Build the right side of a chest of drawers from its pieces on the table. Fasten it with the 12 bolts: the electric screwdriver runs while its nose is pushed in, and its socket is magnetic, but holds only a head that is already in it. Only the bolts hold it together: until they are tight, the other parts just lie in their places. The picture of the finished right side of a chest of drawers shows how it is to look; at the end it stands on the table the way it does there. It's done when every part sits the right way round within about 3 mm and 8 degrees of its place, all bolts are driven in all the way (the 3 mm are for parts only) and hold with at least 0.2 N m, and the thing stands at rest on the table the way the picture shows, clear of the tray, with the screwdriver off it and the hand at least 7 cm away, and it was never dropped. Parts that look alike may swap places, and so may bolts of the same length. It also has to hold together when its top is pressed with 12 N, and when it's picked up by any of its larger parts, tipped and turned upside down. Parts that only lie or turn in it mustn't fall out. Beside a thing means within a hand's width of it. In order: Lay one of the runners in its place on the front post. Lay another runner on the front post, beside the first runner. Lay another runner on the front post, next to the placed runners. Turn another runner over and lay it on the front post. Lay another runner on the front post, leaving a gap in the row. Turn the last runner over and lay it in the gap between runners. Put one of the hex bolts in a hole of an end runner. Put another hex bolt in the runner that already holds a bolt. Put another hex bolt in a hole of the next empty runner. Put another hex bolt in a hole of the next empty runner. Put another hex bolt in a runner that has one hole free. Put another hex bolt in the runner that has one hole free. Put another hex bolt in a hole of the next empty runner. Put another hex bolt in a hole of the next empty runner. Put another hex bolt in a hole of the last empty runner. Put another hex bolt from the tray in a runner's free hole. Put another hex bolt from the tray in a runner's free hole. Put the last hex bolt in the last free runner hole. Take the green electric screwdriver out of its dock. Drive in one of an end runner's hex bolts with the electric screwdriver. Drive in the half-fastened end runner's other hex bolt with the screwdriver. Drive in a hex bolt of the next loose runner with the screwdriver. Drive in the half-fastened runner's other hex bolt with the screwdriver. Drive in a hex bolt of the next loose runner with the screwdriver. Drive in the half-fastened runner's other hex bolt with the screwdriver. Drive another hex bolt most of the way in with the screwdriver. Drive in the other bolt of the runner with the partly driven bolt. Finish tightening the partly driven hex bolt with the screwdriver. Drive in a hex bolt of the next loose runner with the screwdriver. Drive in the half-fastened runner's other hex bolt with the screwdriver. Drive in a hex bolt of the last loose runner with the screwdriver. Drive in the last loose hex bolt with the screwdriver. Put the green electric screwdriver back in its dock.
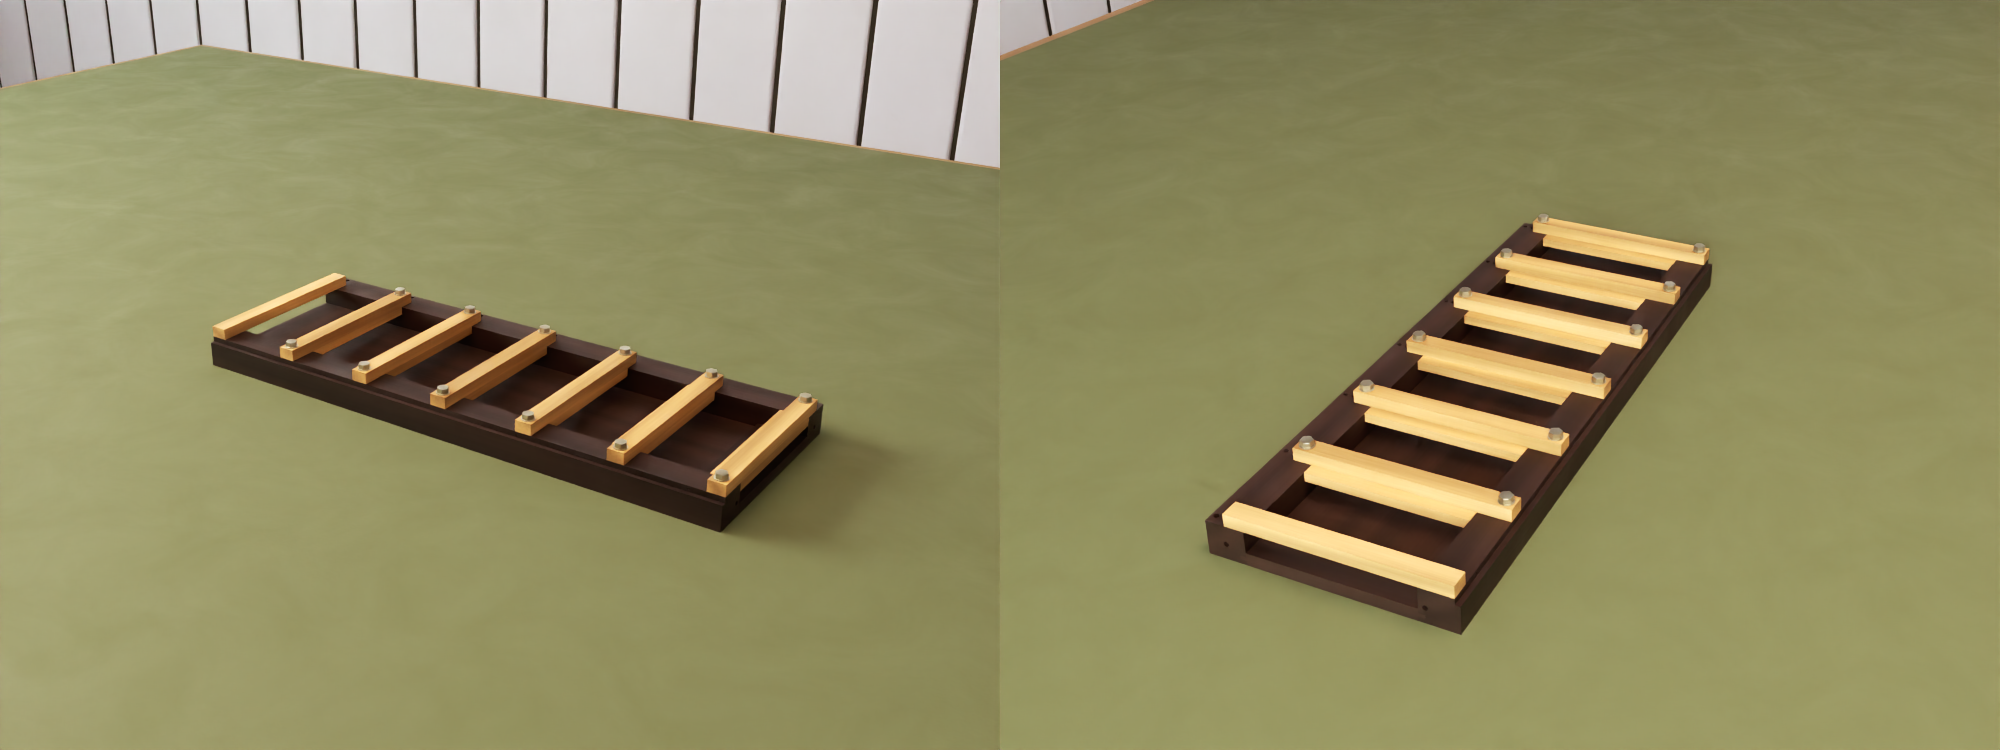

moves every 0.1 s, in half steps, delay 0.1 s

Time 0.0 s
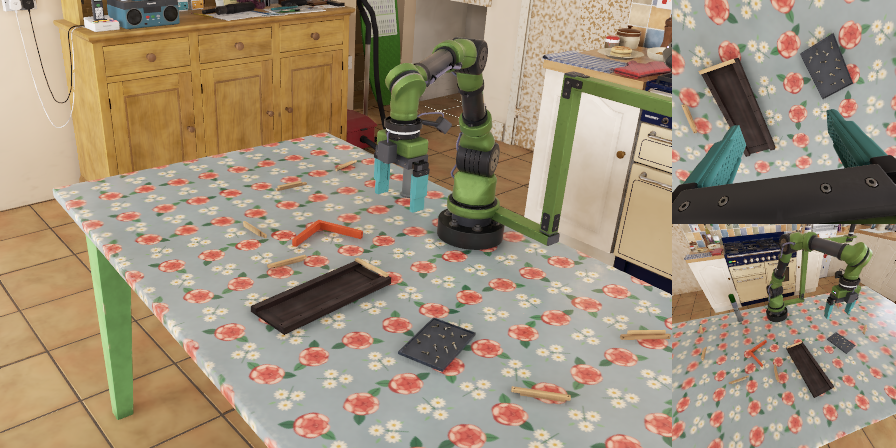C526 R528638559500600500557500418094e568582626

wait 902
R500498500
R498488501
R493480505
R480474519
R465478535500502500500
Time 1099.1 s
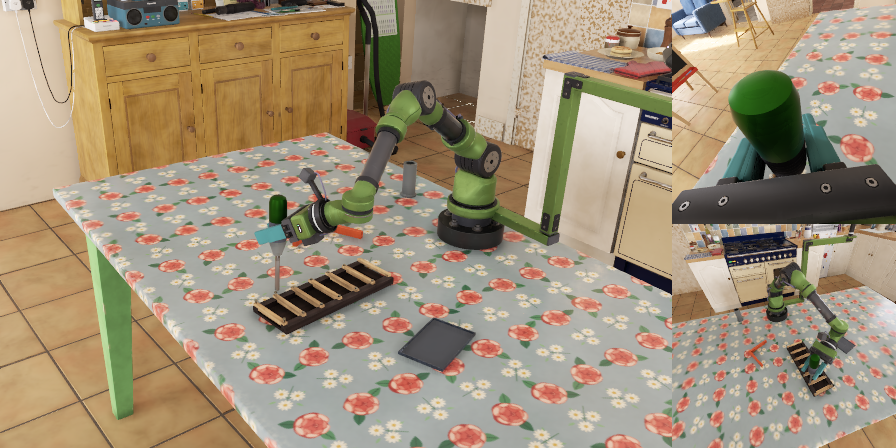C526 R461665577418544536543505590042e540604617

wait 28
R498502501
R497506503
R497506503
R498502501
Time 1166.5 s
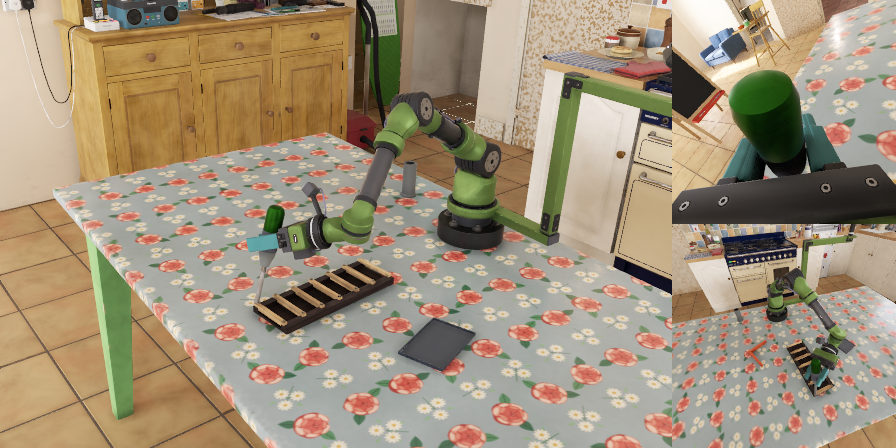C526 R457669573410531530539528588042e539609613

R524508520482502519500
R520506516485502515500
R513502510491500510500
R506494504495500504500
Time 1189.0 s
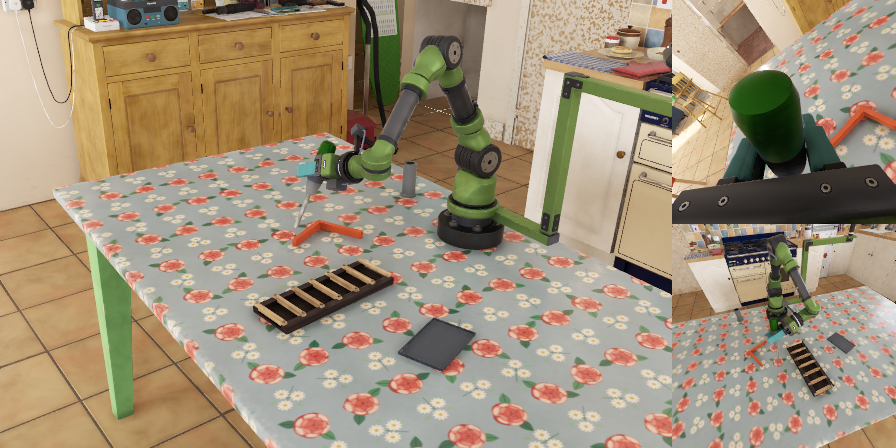C526 R484650629440538571579539546042e555583637

R559484599497536488500
R561484598497536488500
R562484595498536490500
R564486590496536491500
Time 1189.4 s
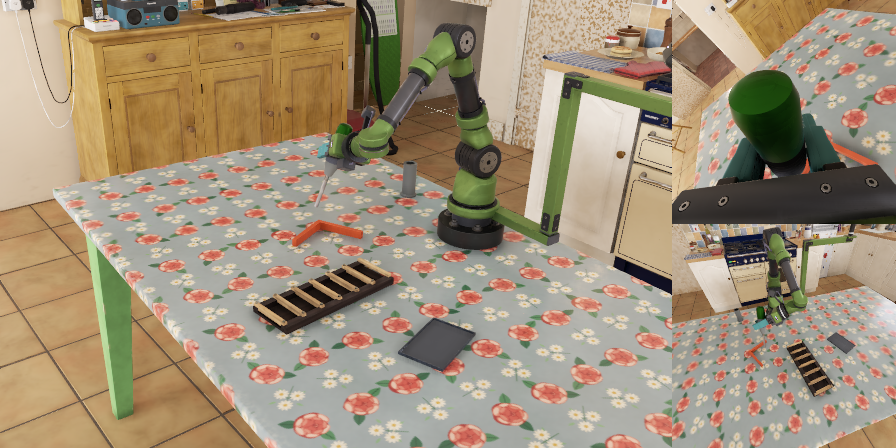C526 R497647650464543582591534523042e564578644

R566486589496536491500
R568486588497536488500
R567486587497536488500
R566488587498536490500
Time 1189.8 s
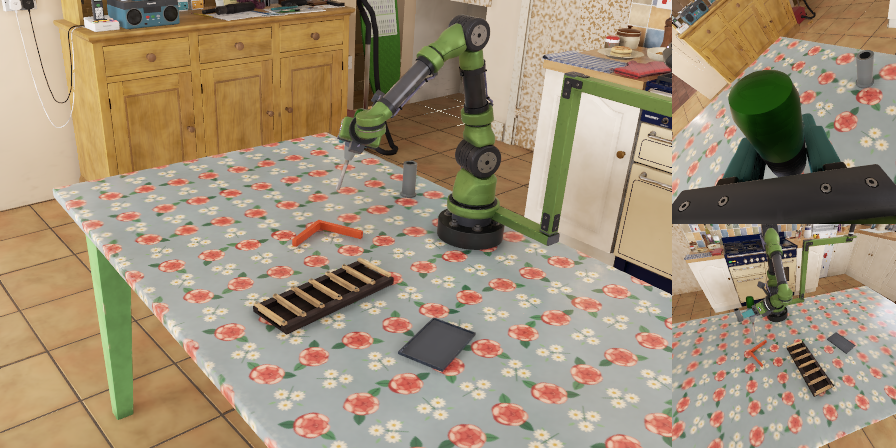C526 R511644669490547588596527497042e572575651

R566490587496536491500
R567490587495536489500
R568492584497536488500
R568494582497538488500
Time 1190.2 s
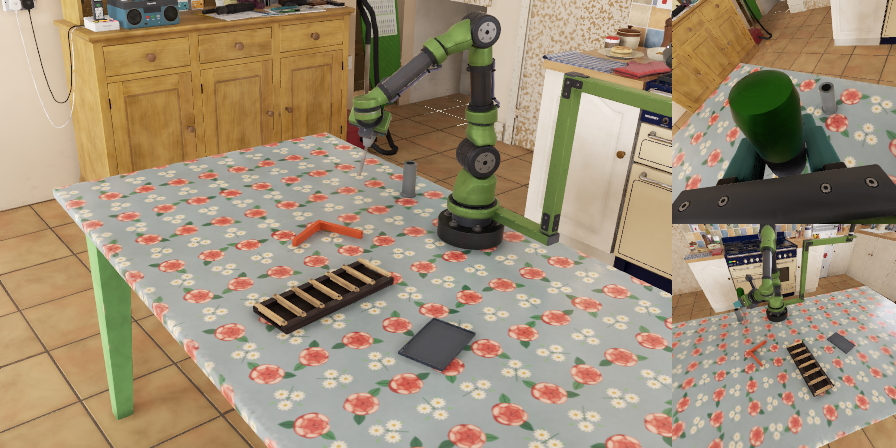C526 R525642688517550585594519471042e579574655

R568494582497538488500
R569494581498538490500
R571496579498536490500
R571500579497538488500
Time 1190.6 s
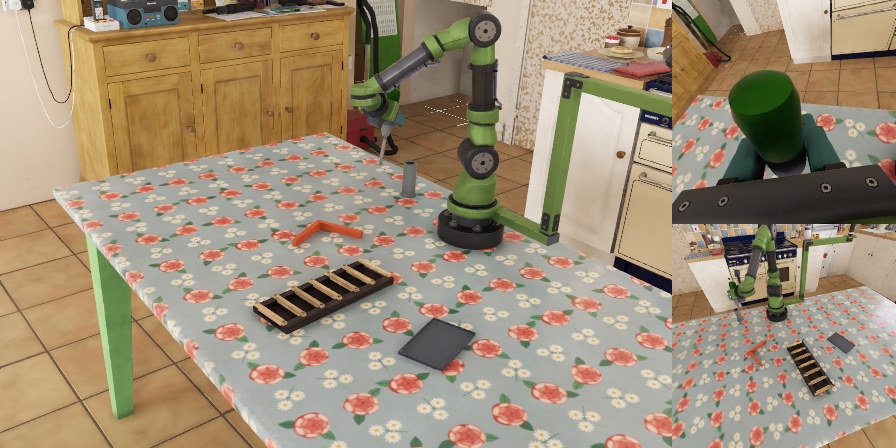C526 R540641706544549575583511445042e582573658

R571504579497538488500
R569512575497538488500
R562528565497534488500
R551548552498528490500
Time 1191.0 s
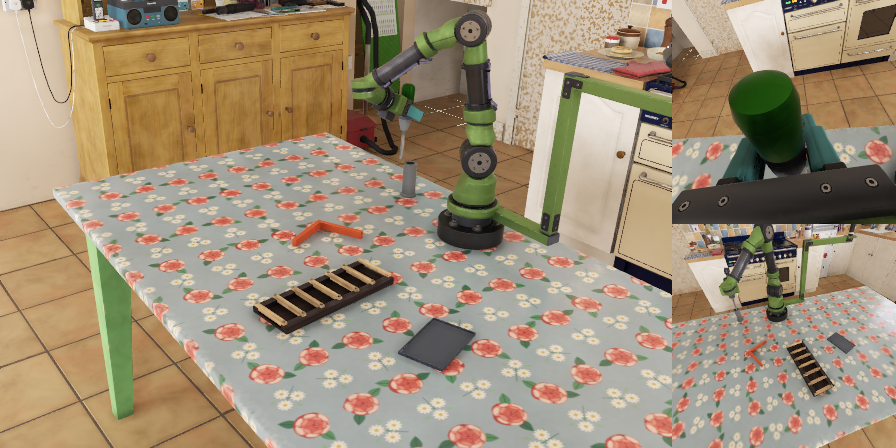C526 R555644722567546558564502424042e577574661

R529576533500516496500e436518534
R511592515
R502586504
R499566498498498501500
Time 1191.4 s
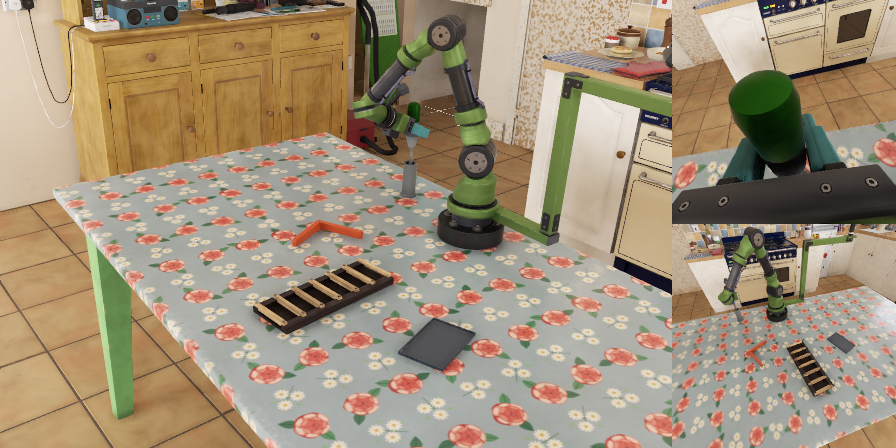C526 R561660728574544551556500417042e563578667

R499544498
R499528498
R498516501
R498508501
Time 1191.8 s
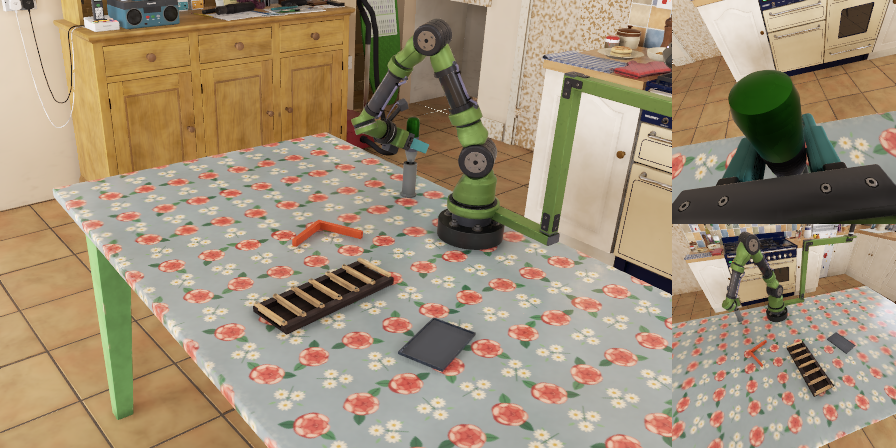C526 R561669728574544551557500418042e555581670

hold
R499500498
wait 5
R500506500
R499516498500500500520
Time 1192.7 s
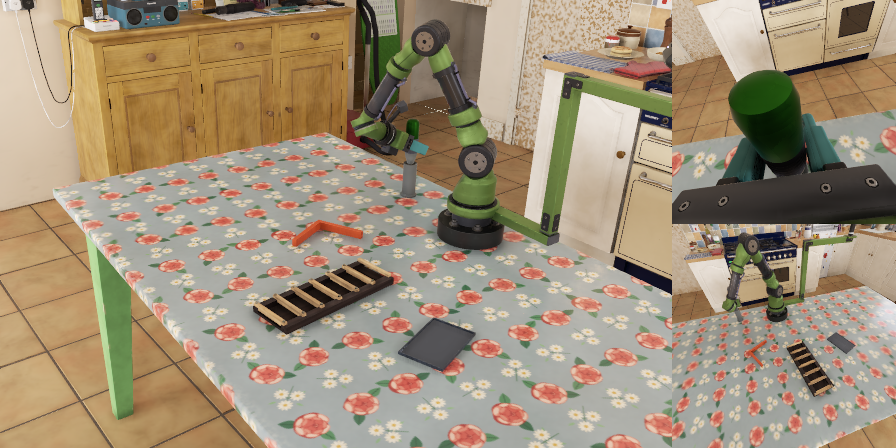C526 R560670727574545551557500418042e554582670

R499514498
hold
R499500498
hold
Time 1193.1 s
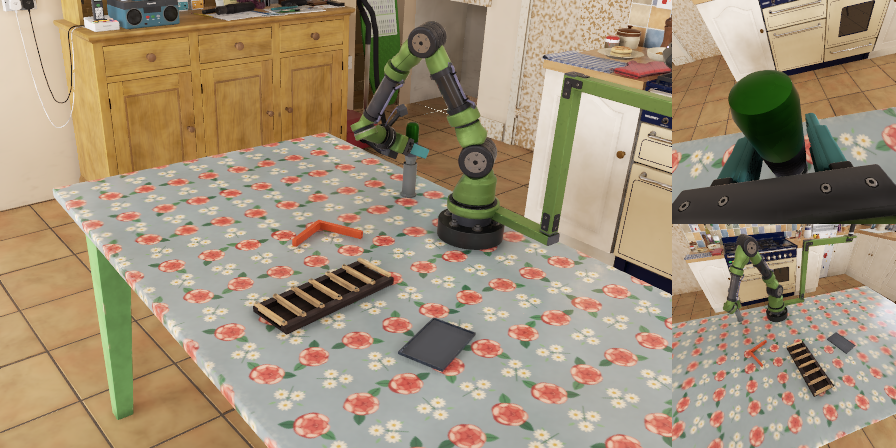C526 R560672727574544551557500418056e552583671

hold
hold
R494500496
R487500490
R472496481
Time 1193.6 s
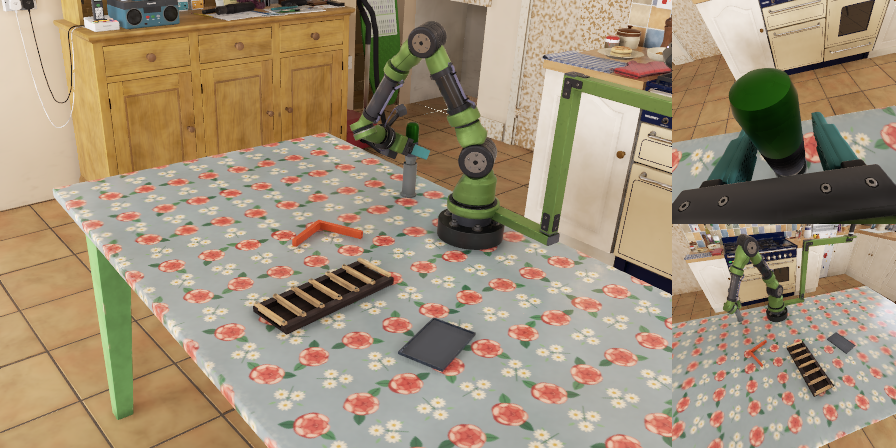C526 R560672727574545551557500418062e552583671

R455492471
R446486464
R445482463
R457482471
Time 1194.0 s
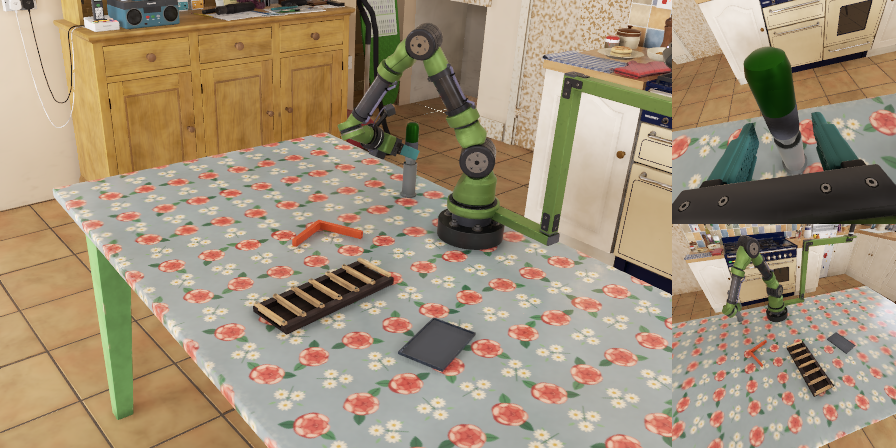C526 R550670720574545551557500418062e550583668

R474488481
R487494490
hold
hold
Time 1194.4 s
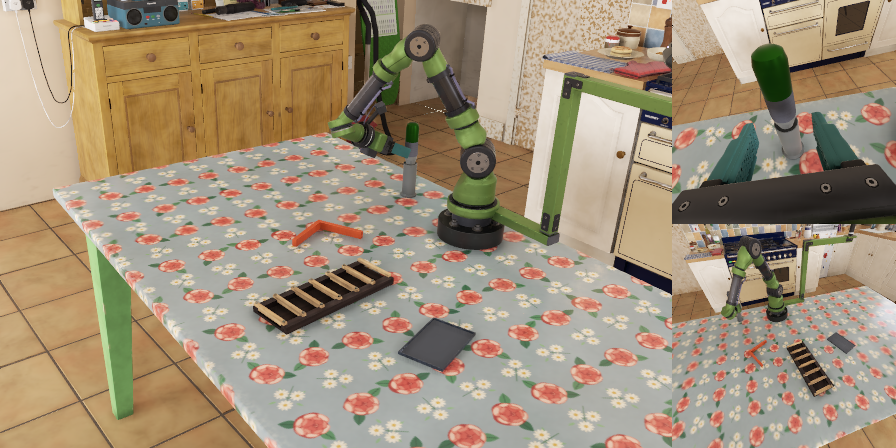C526 R545668716574545551557500418062e549584666

hold
hold
hold
hold
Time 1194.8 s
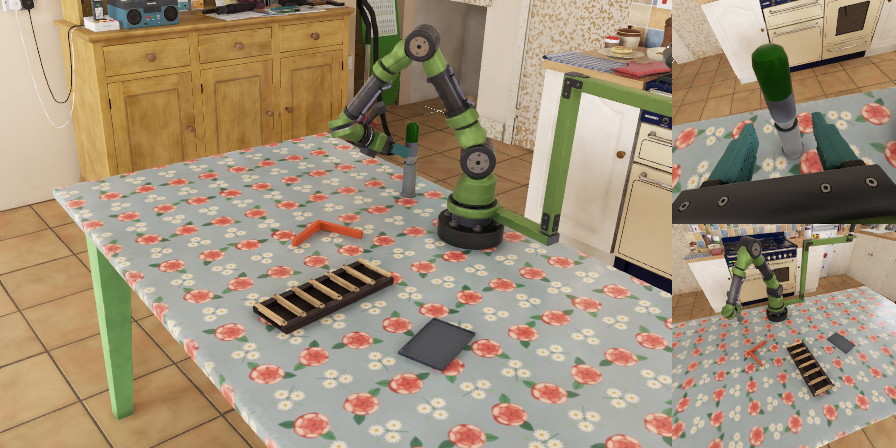C526 R545668716574545551557500418062e549584666

hold
hold
hold
hold
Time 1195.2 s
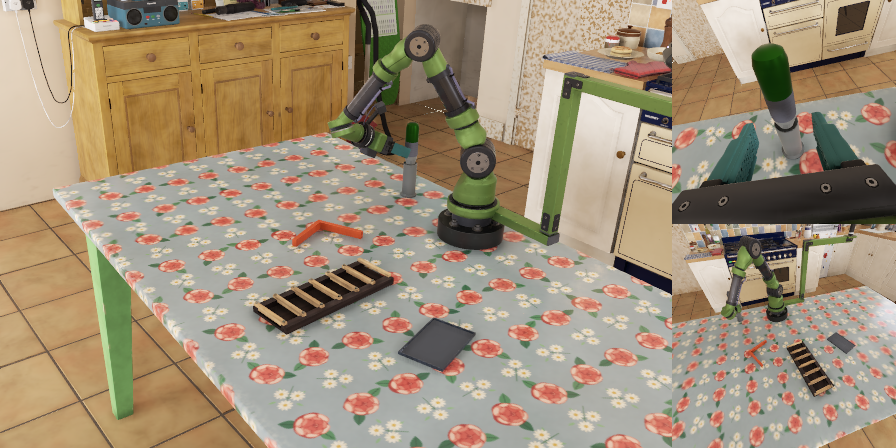C526 R545668716574545551557500418062e549584666

done
